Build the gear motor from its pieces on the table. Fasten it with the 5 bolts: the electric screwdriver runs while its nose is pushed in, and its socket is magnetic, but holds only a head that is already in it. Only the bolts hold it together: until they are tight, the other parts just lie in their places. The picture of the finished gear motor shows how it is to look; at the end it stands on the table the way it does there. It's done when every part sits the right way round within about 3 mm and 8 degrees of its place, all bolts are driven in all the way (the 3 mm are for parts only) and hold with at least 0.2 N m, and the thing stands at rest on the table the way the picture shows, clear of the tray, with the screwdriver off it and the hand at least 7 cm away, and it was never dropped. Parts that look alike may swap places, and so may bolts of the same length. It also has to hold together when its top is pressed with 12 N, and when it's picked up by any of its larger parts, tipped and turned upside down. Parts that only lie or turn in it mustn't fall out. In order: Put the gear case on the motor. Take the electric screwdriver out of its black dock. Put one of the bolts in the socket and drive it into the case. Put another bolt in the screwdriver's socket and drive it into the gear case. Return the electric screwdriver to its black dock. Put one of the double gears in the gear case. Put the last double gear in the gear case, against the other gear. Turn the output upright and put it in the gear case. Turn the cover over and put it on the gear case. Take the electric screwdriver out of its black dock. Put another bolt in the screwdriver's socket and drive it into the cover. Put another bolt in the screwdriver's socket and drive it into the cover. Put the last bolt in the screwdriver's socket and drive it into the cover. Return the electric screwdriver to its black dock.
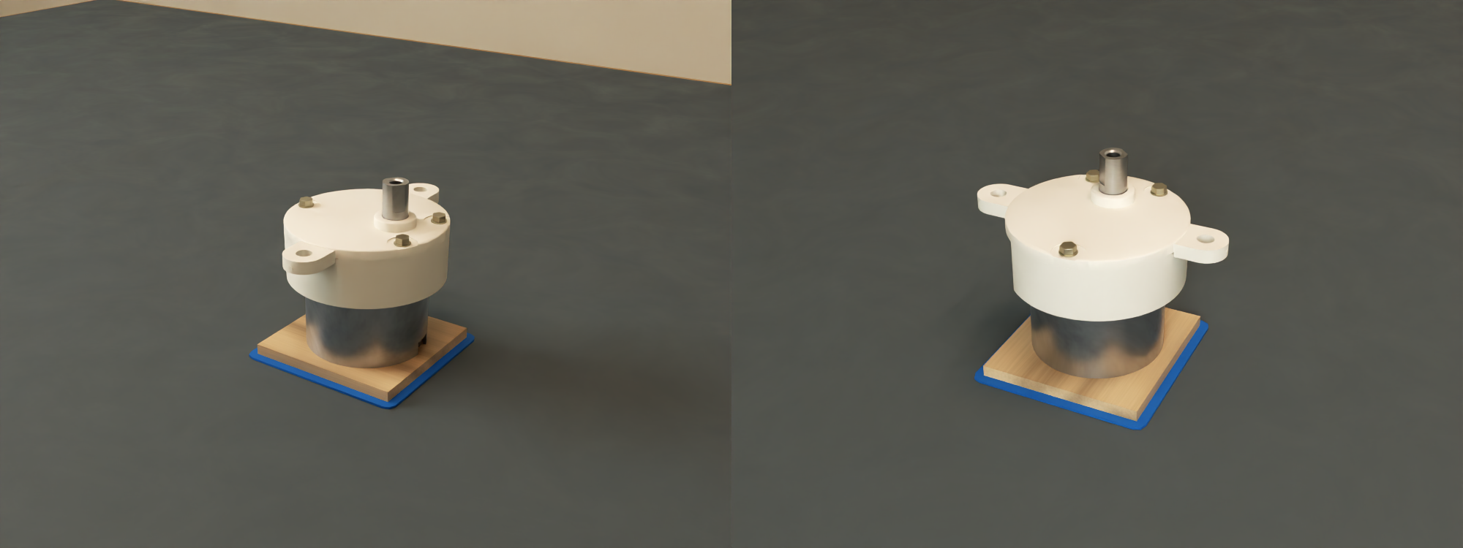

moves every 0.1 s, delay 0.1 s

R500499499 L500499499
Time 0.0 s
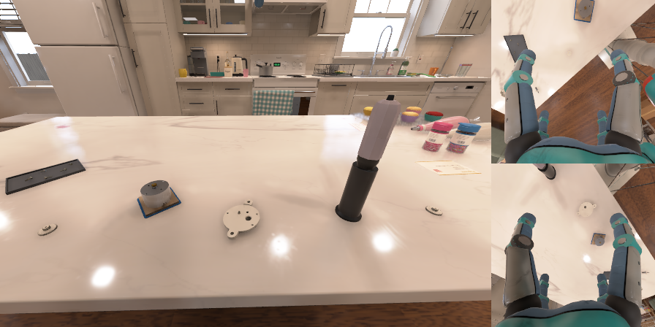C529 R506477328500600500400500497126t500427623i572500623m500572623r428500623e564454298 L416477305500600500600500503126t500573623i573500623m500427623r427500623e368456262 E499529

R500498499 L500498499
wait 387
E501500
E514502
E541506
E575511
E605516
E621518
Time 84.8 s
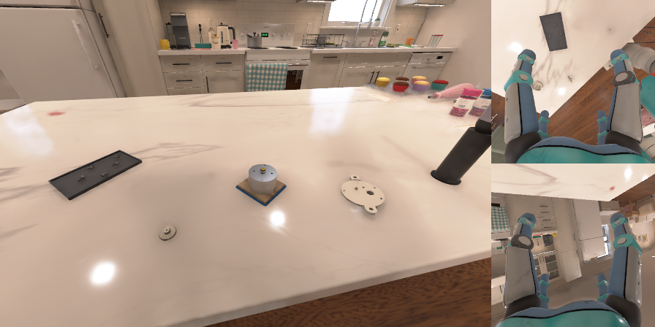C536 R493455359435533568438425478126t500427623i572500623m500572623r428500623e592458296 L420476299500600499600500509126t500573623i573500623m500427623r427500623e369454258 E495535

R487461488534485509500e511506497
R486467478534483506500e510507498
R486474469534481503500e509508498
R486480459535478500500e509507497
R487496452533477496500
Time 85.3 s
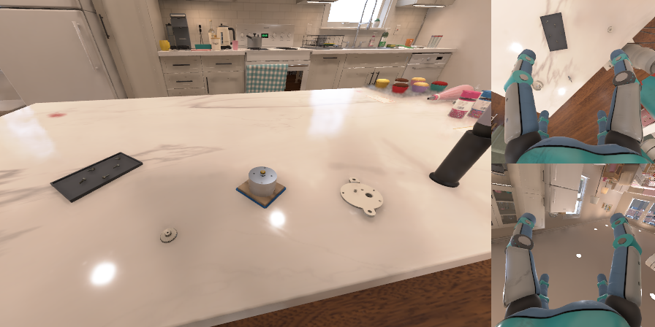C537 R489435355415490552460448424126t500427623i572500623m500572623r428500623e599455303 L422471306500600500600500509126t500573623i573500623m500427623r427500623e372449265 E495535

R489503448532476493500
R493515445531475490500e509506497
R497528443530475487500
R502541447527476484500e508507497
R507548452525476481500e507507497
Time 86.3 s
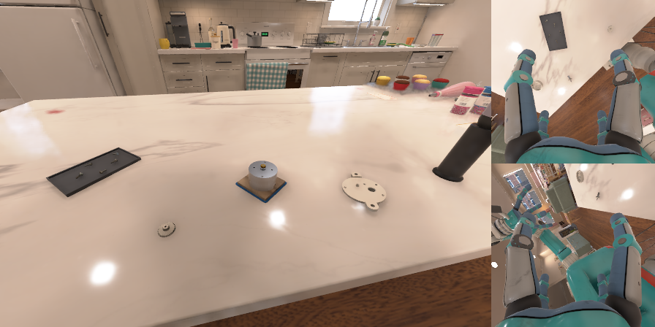C535 R494476303413539470545536418126t500427623i572500623m500572623r428500623e608462295 L422470303500600500600500508126t500573623i573500623m500427623r427500623e372450262 E495535

R538555494517487473500e505505497
R540547500517489474500e504502497
R542544505515491474500e505504497
R541535509514494475500e504502497
R539529510513495477500e504502498 Le499499500
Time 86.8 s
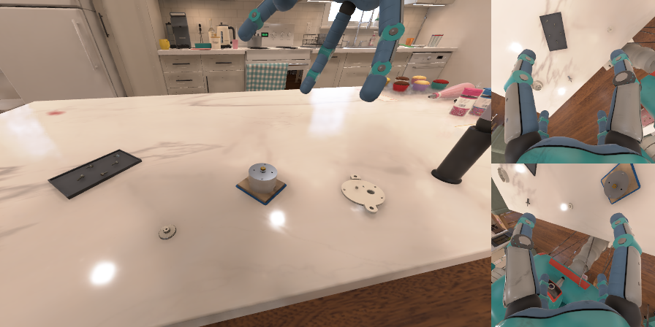C535 R514509299450582474576527441126t500427623i572500623m500572623r428500623e609469290 L420475299500600499600500509126t500573623i573500623m500427623r427500623e369454258 E495535

R537524510512496479500e503502498
R536519511511497480500e504503498
R532512512510498483500
R528509510509499485500e502502499
R523505509508500487500 Le500498499
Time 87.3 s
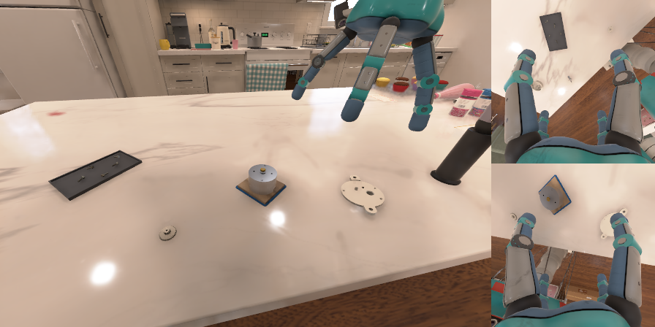C536 R536523306487599492586508450126t500427623i572500623m500572623r428500623e612470288 L420476298500600500600500509126t500573623i573500623m500427623r427500623e369455258 E495535

R519504507506500490500e501502499
R515501505505500492500
R511502502503500494500
R506499502
R502499501501500499500
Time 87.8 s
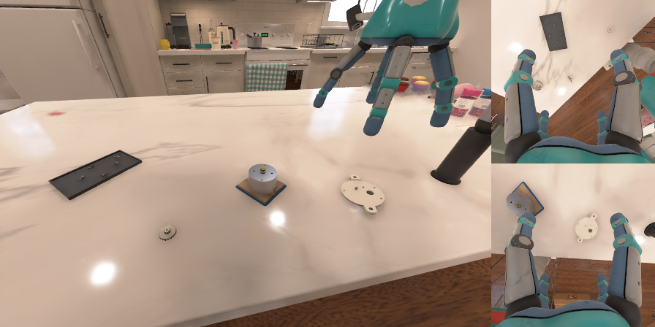C535 R543524309500600500587500450126t500427623i572500623m500572623r428500623e612470287 L420476299500600499600500509126t500573623i573500623m500427623r427500623e369454258 E495535

hold
hold
hold
hold
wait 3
R500498499
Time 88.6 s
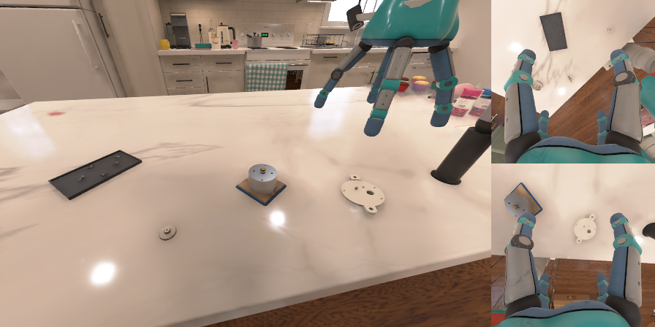C535 R543524309500600500586500450126t500427623i572500623m500572623r428500623e612470287 L420476298500600499600500509126t500573623i573500623m500427623r427500623e369454258 E495535

hold
L499499499t500499501i498500501m500502501r502500501
R500497498 L491505498500499500500t500499500i499500500m500501500r501500500e493498491
R500496498e500502500 L482511498500498500500t500498500i498500500m500502500r502500500e487496480
L472518497501497500500t500492503i488500504m500512504r512500504e483493471
L467523497500497500500t500481504i472500505m500528505r528500505e482493466
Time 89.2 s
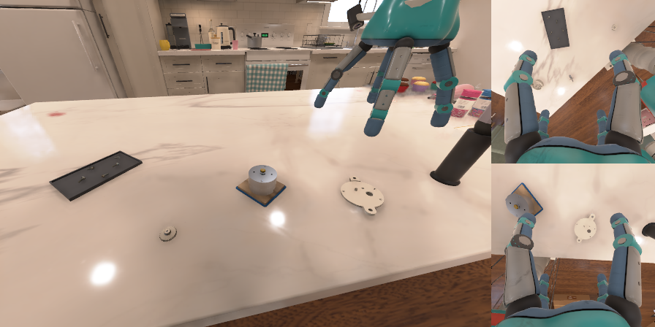C535 R543525309500600500587500450126t500427623i572500623m500572623r428500623e612471287 L414480298500600499599500510126t500571624i570500624m500430624r430500624e367454254 E495535

L464526497500496500500t500470503i455500501m500545501r545500501
L463528496500496500500t500470500i454500495m500546495r546500495
R500498499 L461528496501496500500t500477496i466500491m500534491r534500491
L461527496501496500500t500516497i518500497m500482497r482500497
L461527496500496500500t500522497i537500500m500463500r463500500
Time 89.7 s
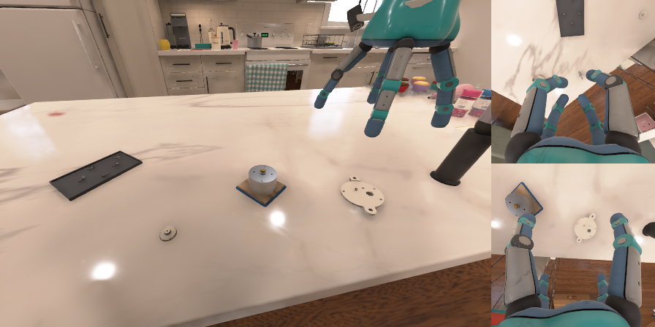C535 R543524309500600500586500450126t500427623i572500623m500572623r428500623e613471287 L392497296500600500598500518045t500538626i521500623m500479623r479500623e357455234 E495535

L461527498500496500500t500510498i522500500m500478500r478500500
L461526498500496501500t500501498i514500499m500486499r486500499
L462526497500496501500t500501499i507500499m500493499r493500499
L462527497501496500500t500511500i515500500m500485500r485500500
L462528497501496500500t500503500i504500500m500496500r496500500
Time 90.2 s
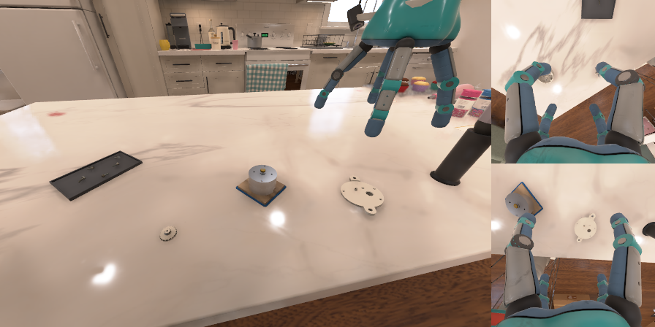C535 R543524309500600500586500450126t500427623i572500623m500572623r428500623e613471287 L371513295500600500597500526095t500555623i554500624m500446624r446500624e354457225 E495535

L461528497500496500500t500505500i506500500m500494500r494500500
L461528496500496500500t500501499i501500499m500498499r498500499
L462527497501496501500
L463527497501496501500t500499500m500501500r501500500e499505501
L468529498500496500500m500501500r501500500
